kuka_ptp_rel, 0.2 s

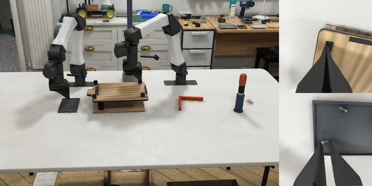R joints -21 -6 133 51 90 55, 270 -341 26, 4 -2 -100, 97 24 4, 12. L joints 59 16 89 76 89 -29, 235 48 108, -2 0 -100, 100 4 -2, 0. Camera 1876 -40 835, -90 5 -44, 5 100 0

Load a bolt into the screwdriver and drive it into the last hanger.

R: PTP_REL {A1 -1.12, A2 0.00, A3 0.00, A4 0.04, A5 0.00, A6 11.14}
R: GRIP(9.4)
L: GRIP(0.0)
